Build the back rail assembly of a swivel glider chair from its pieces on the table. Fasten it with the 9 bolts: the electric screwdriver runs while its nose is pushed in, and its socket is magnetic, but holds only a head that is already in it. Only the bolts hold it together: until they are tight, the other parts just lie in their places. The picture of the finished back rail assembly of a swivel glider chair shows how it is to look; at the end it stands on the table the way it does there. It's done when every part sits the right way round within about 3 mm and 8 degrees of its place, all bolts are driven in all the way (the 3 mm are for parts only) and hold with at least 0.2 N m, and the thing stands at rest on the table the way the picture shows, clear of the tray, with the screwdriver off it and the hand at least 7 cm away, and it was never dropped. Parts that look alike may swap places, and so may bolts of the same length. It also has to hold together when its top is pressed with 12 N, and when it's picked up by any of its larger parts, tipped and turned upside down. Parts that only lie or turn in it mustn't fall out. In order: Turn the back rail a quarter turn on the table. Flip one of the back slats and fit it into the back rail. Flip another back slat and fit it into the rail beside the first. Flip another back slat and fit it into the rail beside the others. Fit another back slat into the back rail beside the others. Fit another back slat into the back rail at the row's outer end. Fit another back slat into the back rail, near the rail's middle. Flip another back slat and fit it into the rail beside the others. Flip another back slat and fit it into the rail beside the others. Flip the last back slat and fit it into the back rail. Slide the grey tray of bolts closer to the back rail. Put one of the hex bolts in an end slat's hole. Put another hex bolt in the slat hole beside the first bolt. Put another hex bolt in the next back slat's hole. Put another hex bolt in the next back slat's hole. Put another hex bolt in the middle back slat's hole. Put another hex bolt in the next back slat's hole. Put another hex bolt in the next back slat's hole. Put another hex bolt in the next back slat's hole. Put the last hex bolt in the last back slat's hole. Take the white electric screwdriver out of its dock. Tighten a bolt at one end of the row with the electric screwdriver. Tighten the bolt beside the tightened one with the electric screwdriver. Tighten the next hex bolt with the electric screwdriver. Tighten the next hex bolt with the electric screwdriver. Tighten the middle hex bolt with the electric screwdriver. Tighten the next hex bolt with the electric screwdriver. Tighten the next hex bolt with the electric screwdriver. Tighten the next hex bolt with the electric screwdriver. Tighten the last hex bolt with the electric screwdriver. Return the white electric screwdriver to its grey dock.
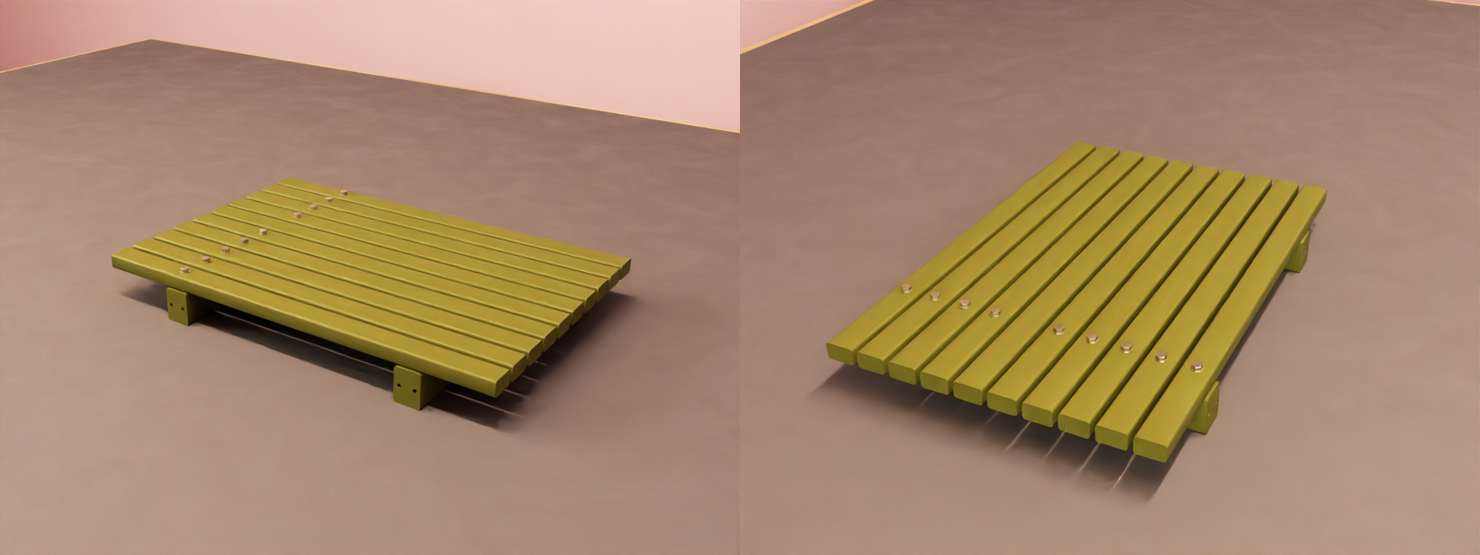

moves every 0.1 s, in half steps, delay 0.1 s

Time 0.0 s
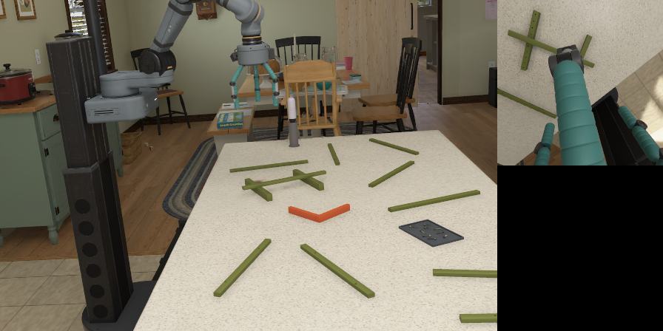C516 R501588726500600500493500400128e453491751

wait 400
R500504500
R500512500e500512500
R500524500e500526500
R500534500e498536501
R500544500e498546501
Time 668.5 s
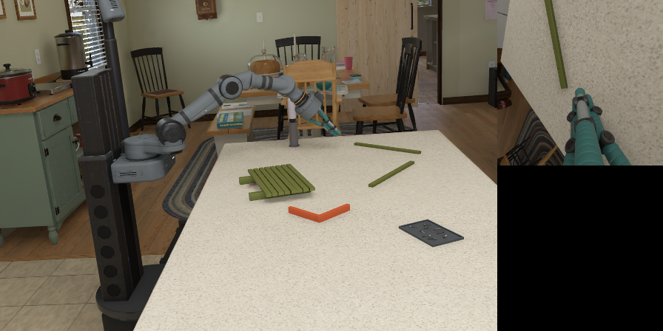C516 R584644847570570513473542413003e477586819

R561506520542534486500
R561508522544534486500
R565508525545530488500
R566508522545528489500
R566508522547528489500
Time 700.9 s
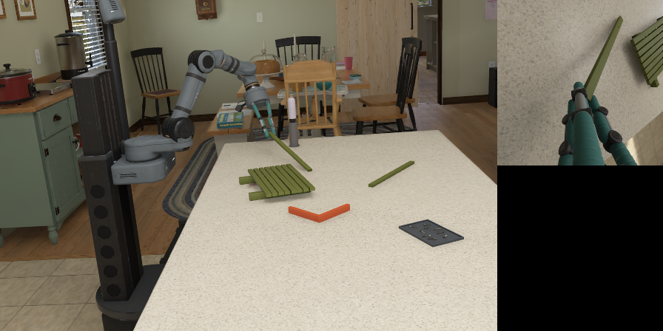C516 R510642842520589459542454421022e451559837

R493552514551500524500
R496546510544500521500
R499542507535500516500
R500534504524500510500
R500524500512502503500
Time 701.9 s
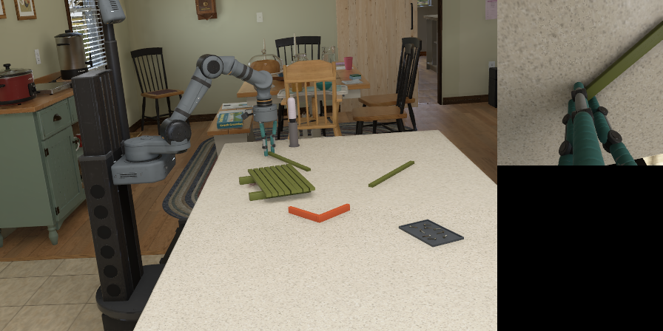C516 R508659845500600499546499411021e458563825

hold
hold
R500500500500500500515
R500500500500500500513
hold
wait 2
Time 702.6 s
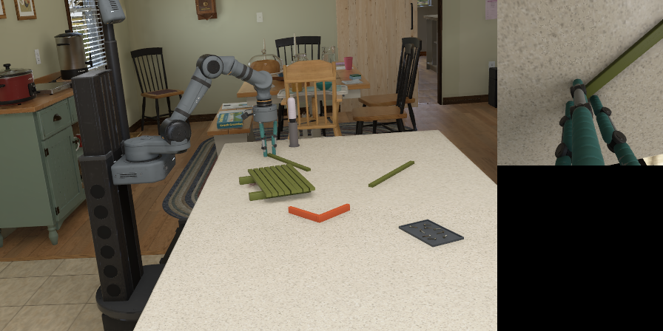C516 R508659845500600499546500411034e458563825

hold
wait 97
R500496500500500500512
R500488500
R501478497500498500500
R503468492500492500500
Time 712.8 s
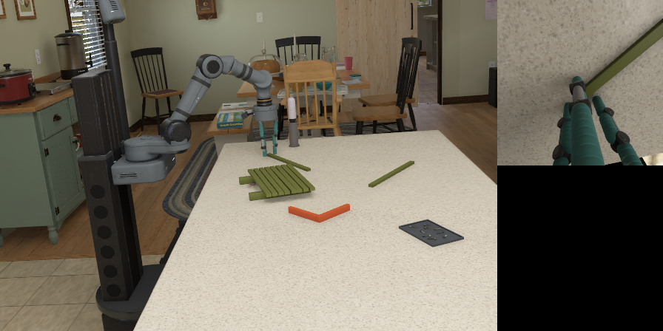C516 R508657845500600499547500411046e457562824

R508464483500482500500
R514468472500470500500
R520476461500462500500
R524486455498456501500
R527494451498452501500
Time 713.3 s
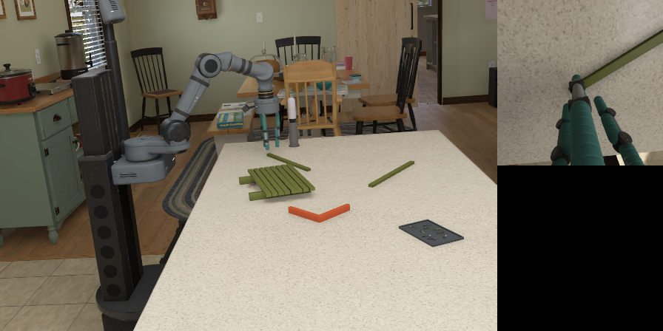C516 R512649838500600500567499426046e458562820

R529496451500450500500
R529496451500448500500
R528494453500448500500
R526496454500450500500
R525496452500450500500
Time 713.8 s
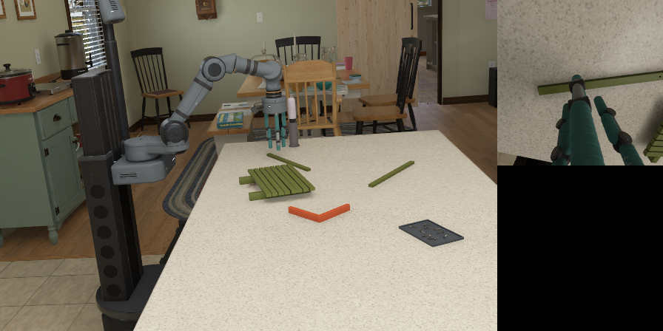C516 R520647825500600500594500466046e463565813

R527494451500448500500
R527494451499448498500
R526496450499448498500
R526494450500450500500
R528494453500452500500
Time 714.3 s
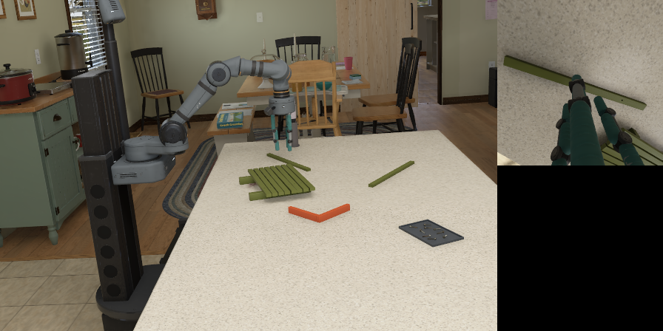C516 R527646811500600500599500514046e469571807

R524496459499456498500
R518496466497464499500
R512496477497476499500
R509498490500486500500
R502500495500494500500
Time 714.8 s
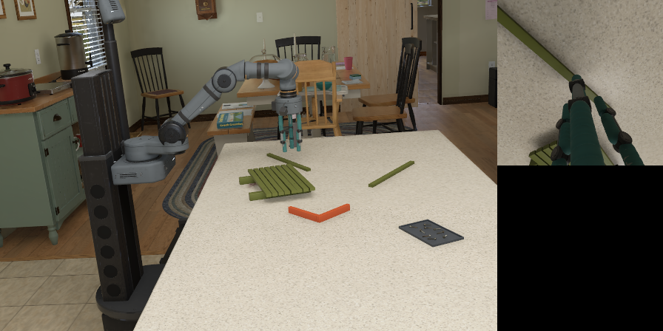C516 R532645802500600499589500545046e473575804

R501500497
hold
hold
hold
hold
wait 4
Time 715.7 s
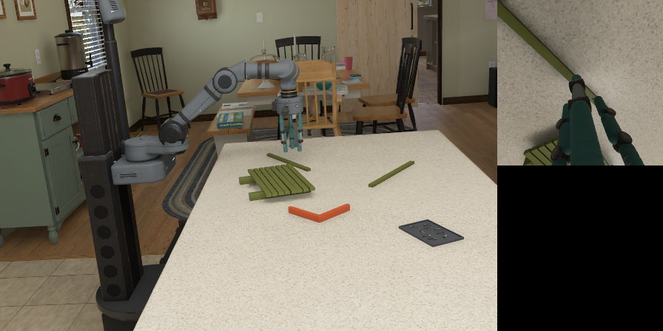C516 R532645802500600499589500546046e473575804

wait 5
R500502500500500500494
R499506503
R499514507
R496524510
R497534512
R495538515
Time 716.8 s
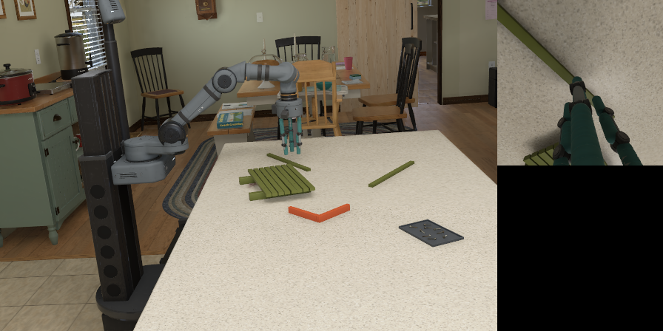C516 R532650804500600499589500546040e473575804

R496538510
R498530505
R499520503
R501512502
R500506500
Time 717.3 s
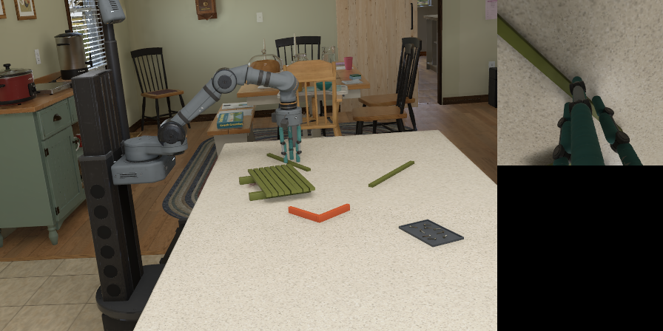C516 R531657806500600499589500546040e473575804

hold
hold
R500500500500500500460
hold
hold
hold
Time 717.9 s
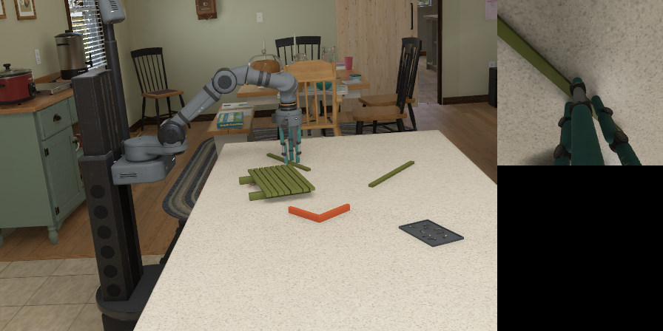C516 R531657805500600499589500546029e473575804

hold
hold
hold
hold
hold
hold
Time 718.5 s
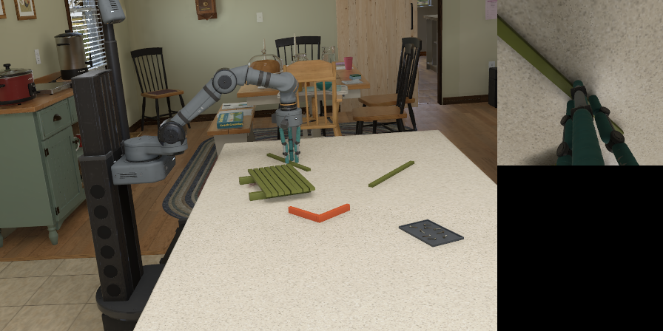C516 R531657805500600499589500546027e473575804

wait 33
R500492500
R500482500
R497466499
R494454501
R490450502
R488452503
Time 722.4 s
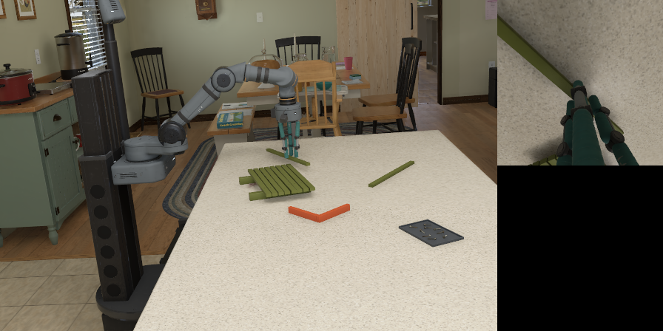C516 R530649806500600500589500546027e470572805

R487464501
R489478500
R492490501
hold
hold
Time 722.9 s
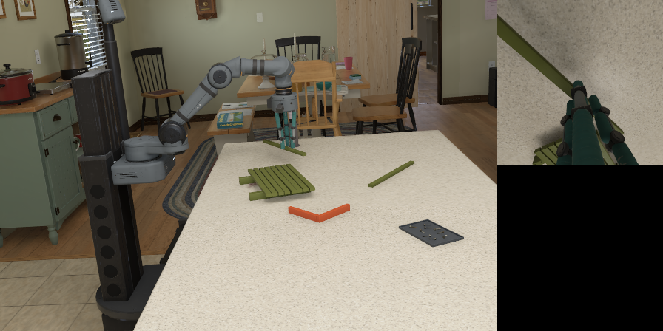C516 R528642806500600499589500546027e468570805

hold
hold
B500497500
R500498500 B500485500
B500469500
B500456501
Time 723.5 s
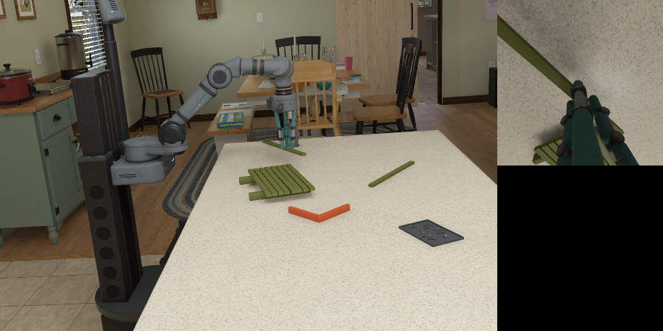C516 R527642800500600499589501546027e468570799

B500449501
B500451501
B500460501
B500475500
hold
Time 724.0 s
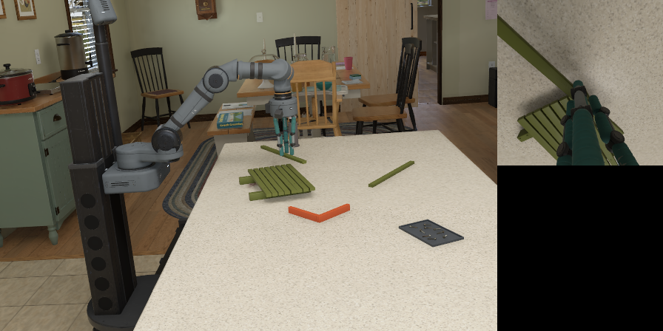C516 R525642776500600500589500547027e466570776

hold
hold
hold
hold
hold
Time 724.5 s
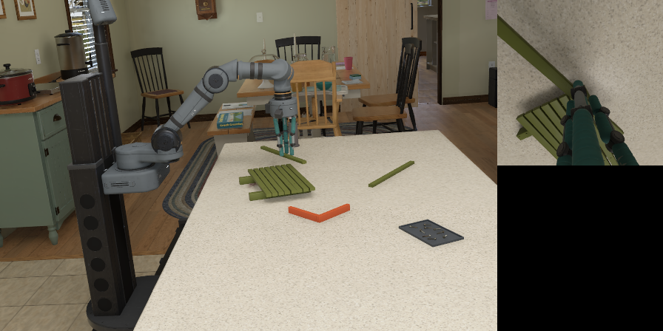C516 R525642777500600499589500547027e466570777

hold
hold
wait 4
R496500491500502500500
R490500481
R480498463500506500500
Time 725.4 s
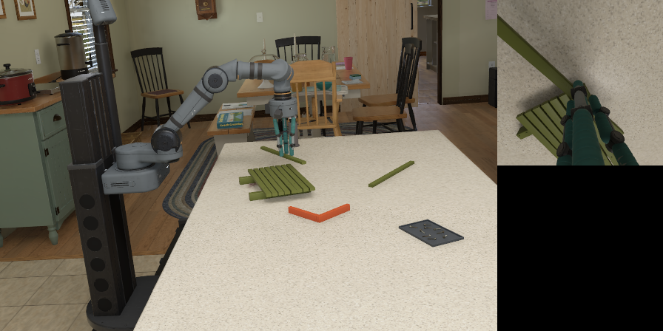C516 R524642775500600499589500546027e465569775

R470498445500508500500
R459496430500510500500
R452496418501514502500
R449494415503514501500
R447494416501512502500
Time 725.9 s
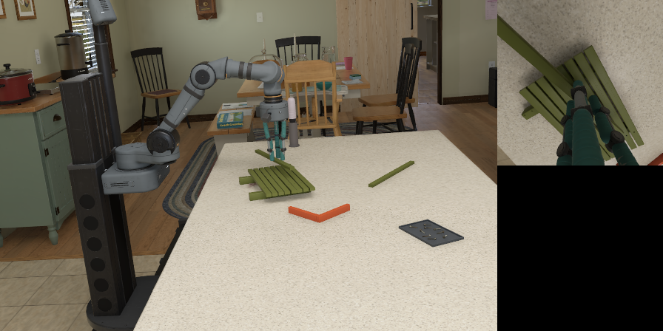C516 R513641756500600500593500536027e455563764

R448494418500514500500
R451494416500514500500
R452496414499512503500
R453500416499512503500
R461508428500512500500
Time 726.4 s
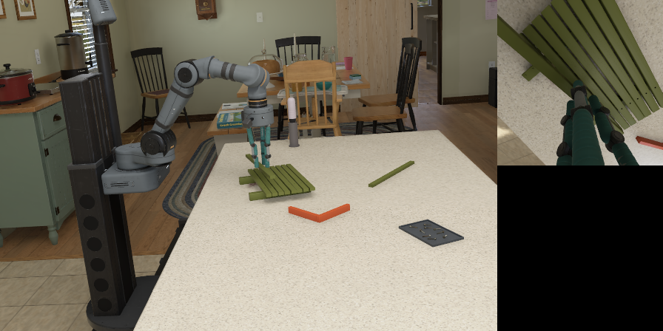C516 R500640733500600500597500525027e444560752

R469512443500510500500
R481514465
R490512481498504501500
R494506492
hold
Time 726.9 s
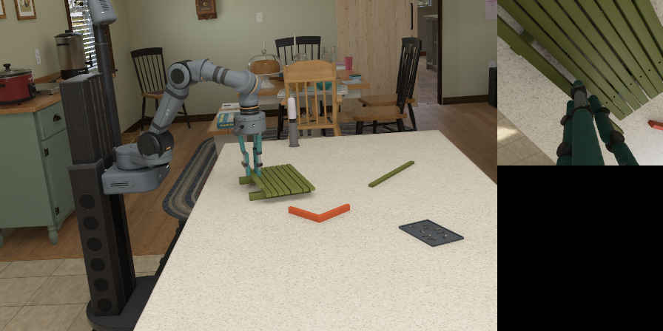C516 R495643724500600500598500519027e441560748

R500500500
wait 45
R500502500
R500506500498500501500
R500512500494500501500
R501518502491498499500
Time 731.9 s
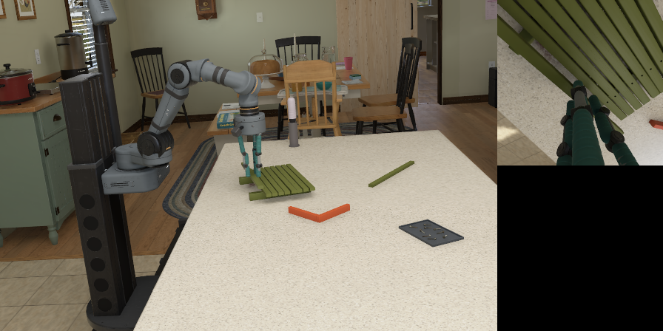C516 R495644724500600498598501519027e442560749

R503522503489498500500
R503516501
R501510502
R500504500500500500500
hold
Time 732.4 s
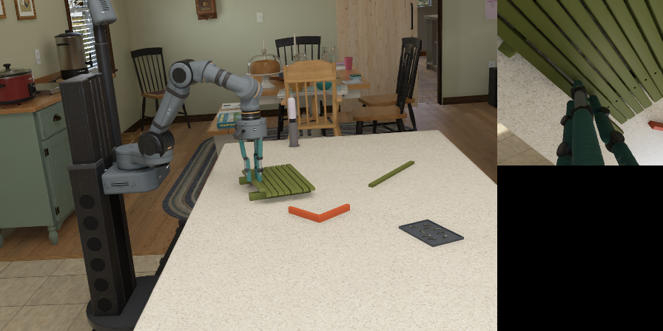C516 R495649724499600492598502520027e442560750

R500500500
R500502500
R498502501
hold
hold
hold
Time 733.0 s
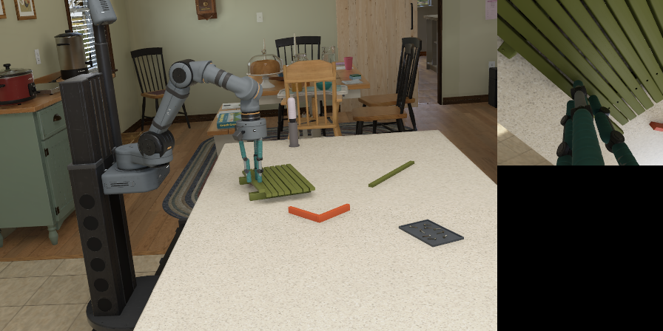C516 R495649724499600493598502520027e442560750

R500500500498498501500
hold
hold
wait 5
R500502500500500500515
R500502500500500500508
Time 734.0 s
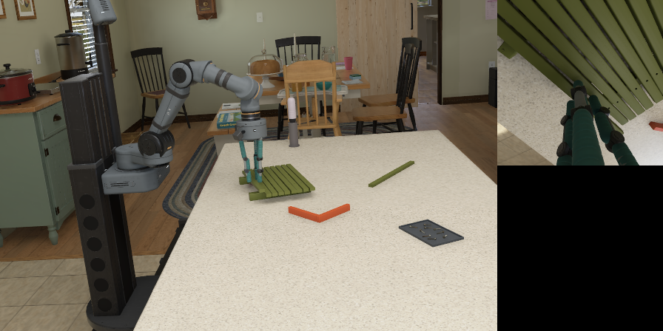C516 R495649724499600493598502520030e443560750

hold
hold
hold
hold
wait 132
R499500498500500500505
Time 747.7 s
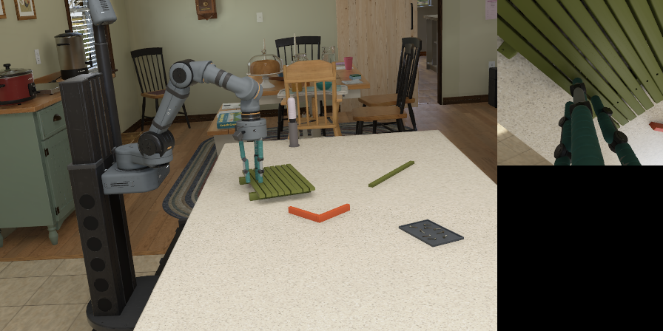C516 R495649724499600492598502520036e443560750

R500492500
R500482500
R505468502499504498500
R511454500500508496466
R520446500501518493500
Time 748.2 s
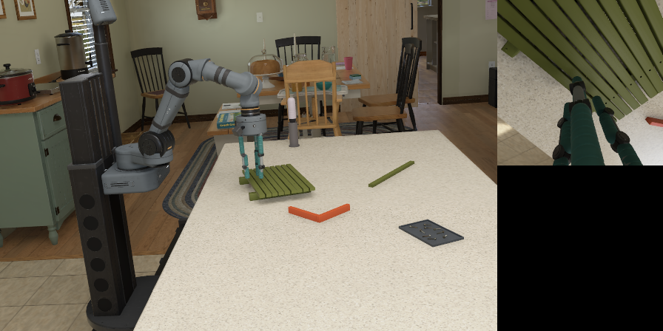C516 R496642724501600492599501517037e441559751

R532446499500528489500
R543454499501538487500
R550464500503546481500
R556468498504548479500
R558464497506548478500
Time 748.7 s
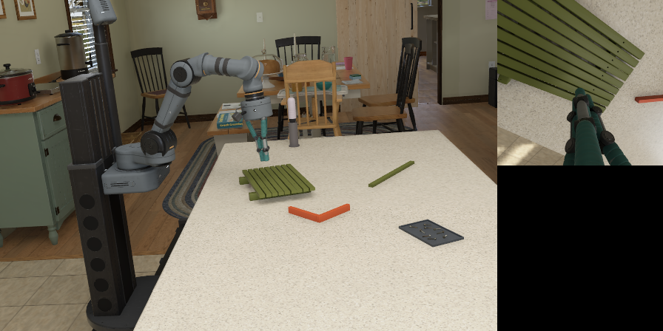C516 R508630724512599492597486480003e444559752

R558464497508550477500
R555466496508550479500
R554466499510548478500
R556468500510546478500
R556468500512546477500
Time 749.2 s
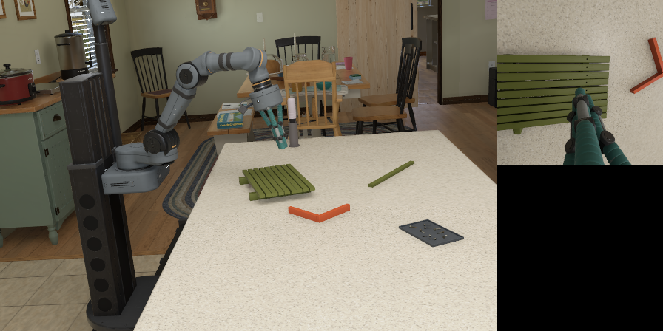C516 R523621723528596491573473438003e449562753

R559466501514546477500
R558466499516546476500
R556464498518546477500
R555464496518546477500
R557464495520544476500
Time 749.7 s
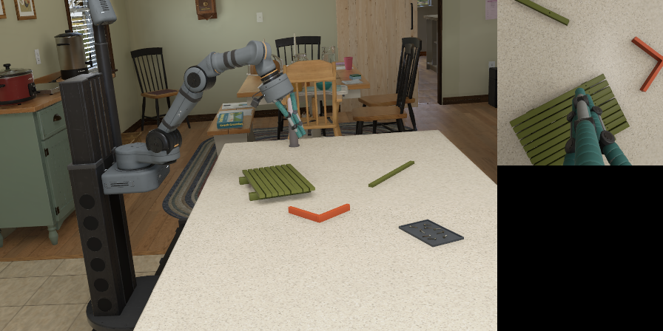C516 R538612723543590490533474409003e456566753

R558470497522542475500
R557478495523542477500
R559492495525542476500
R560508498527540476500
R558524497527540477500
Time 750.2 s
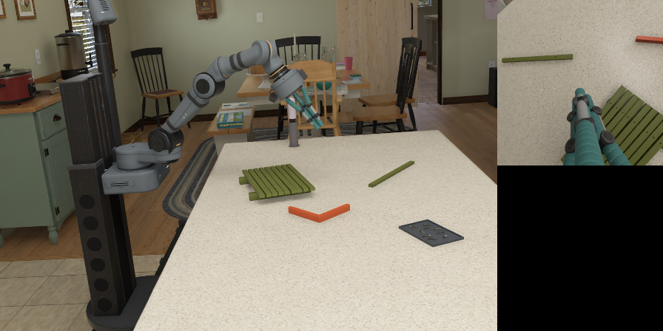C516 R553608723557582490490494401003e462571753

R558536497529540477500
R558542497531538476500
R555542501531536476500
R554544499531536476500
R556546498533536475500
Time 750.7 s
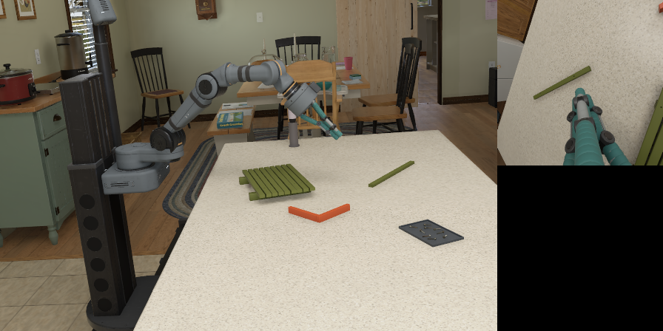C516 R569619723569571490458528413003e464573755

R555546496534534477500
R558544497536532476500
R559544501537532475500
R558546499537530475500
R556546500537528475500
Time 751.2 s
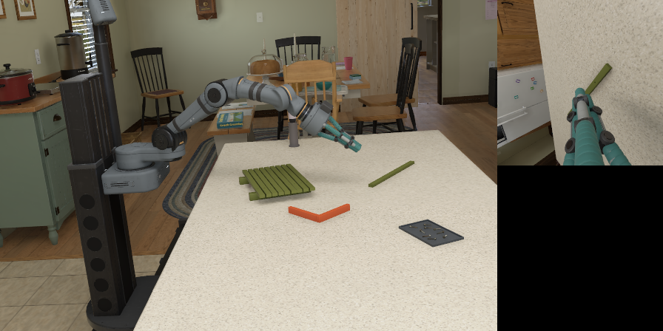C516 R585632723580559490446564445003e472582755

R555546496540528476500
R554546499542526476500
R555544501542524476500
R551540498538522477500
R547536498533518481500
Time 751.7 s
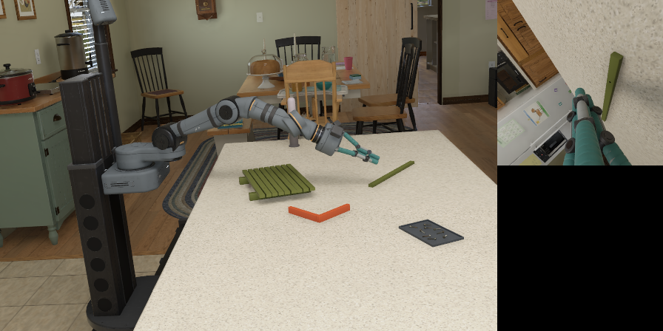C516 R599644722589545489454588487003e480599754

R536526498526514485500
R524516496517510488500
R514508498510504493500
hold
hold
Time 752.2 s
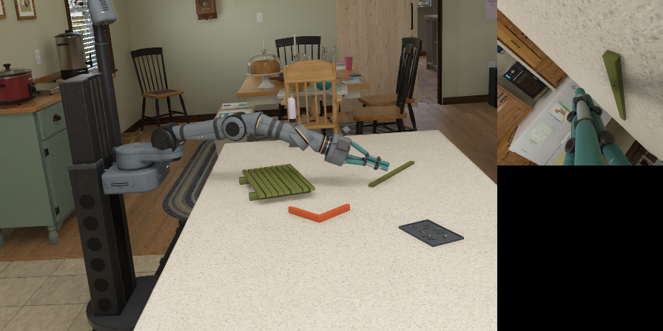C516 R604648722591539489461592505003e483610752

hold
hold
hold
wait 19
R498506501
R498512501
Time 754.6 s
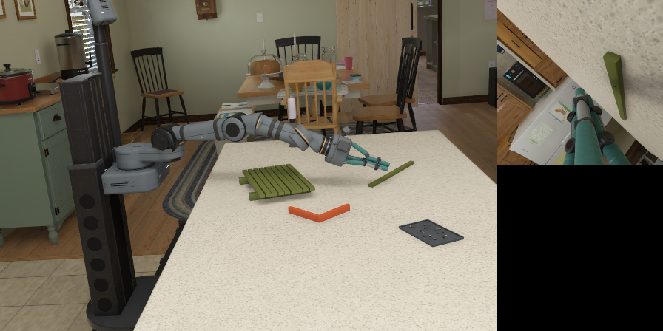C516 R604648722591539489461592504003e483610752

R500520500
R499528498
R500530500e503516501
R501528502
R500522500
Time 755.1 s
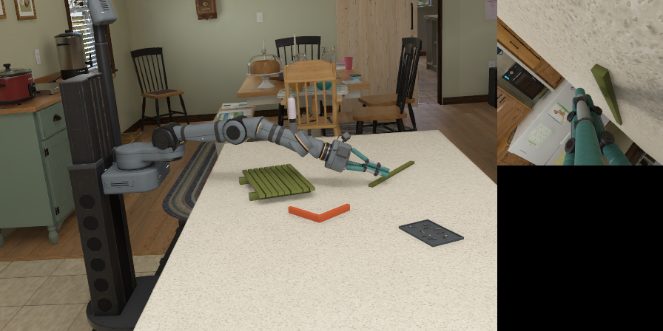C516 R604654722591539489461592504003e484614753

R501514502
R501506502
hold
hold
R500500500
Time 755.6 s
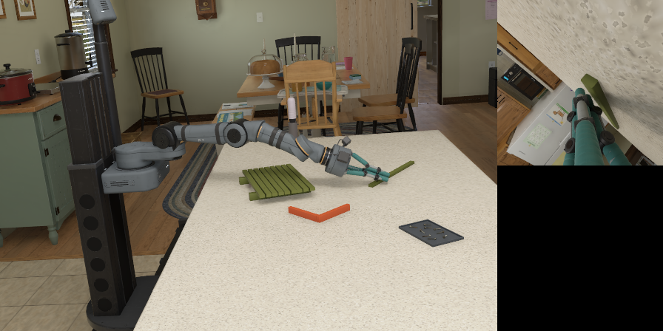C516 R604657722591539489461592504003e484616753

hold
R500502500
R500506500
R502508499
R502510499
R500510500
R500500500
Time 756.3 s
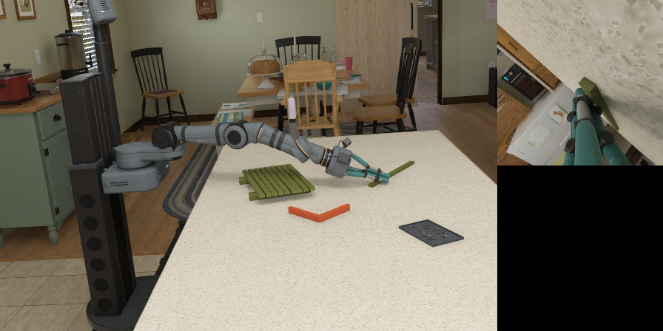C516 R605658722592539489462592504003e484617753

R500500500
hold
hold
hold
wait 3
R499498503
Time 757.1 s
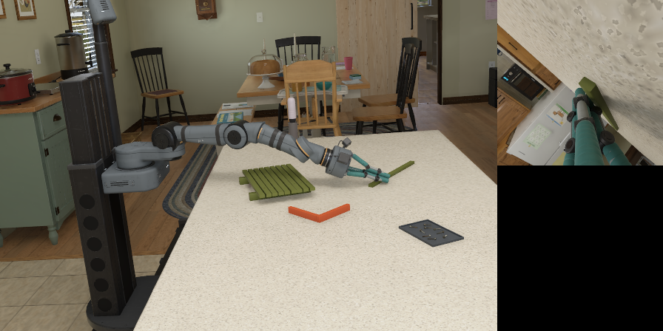C516 R605658722591539489461592504003e484617753

R494498511
R490498522
R485500532
R481502536
R480504539
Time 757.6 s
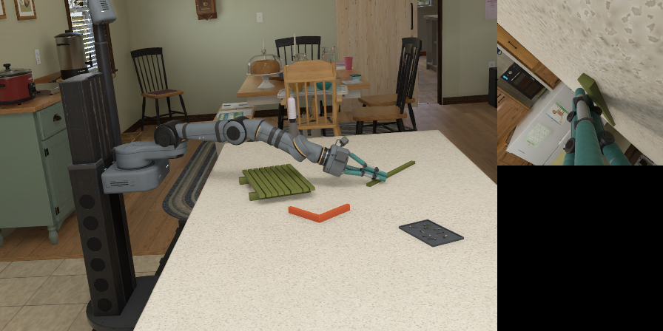C516 R602657727592539489462592504003e483613761

R479504544
R477504542
R476504541
R477504542
R476504545
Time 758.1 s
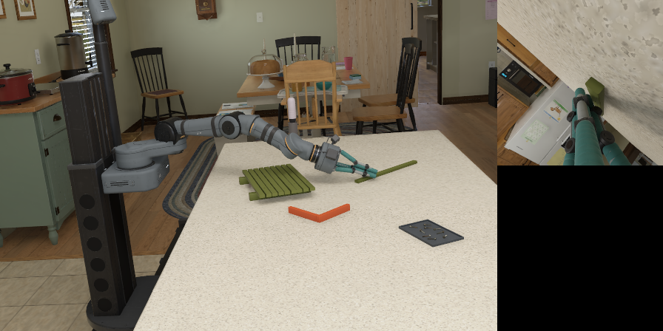C516 R595657737592538489462592504003e478611773

R477504547
R477504549
R477504547
R474504546
R483504531
